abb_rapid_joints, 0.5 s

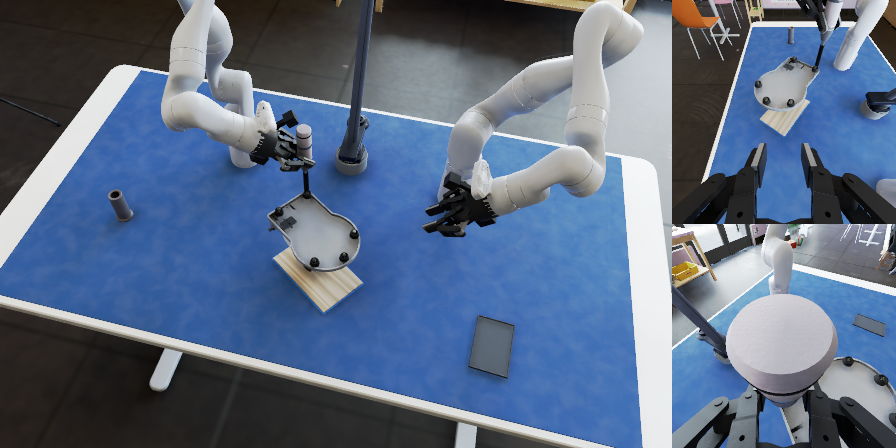R joints 4 14 -8 106 -45 83 -56, 307 -58 340, -39 67 -64, 87 50 -1, 35. L joints -70 29 -68 98 -20 75 100, 418 270 350, 0 -72 -70, -100 0 0, 39. Camera 1166 220 1309, -57 -13 -81, -24 97 2
T_ROB_R: MoveAbsJ [4.0,14.2,-7.5,106.3,-45.4,83.3,-56.2], vmax, fine, tool0;
T_ROB_R: g_MoveTo 34.9;
T_ROB_L: MoveAbsJ [-70.2,29.2,-68.4,97.9,-19.5,74.9,99.5], vmax, fine, tool0;
T_ROB_L: g_MoveTo 38.6;

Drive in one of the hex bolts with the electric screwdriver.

T_ROB_R: MoveAbsJ [3.9,13.9,-7.5,105.8,-45.5,83.9,-56.6], vmax, fine, tool0;
T_ROB_R: g_MoveTo 0.0;
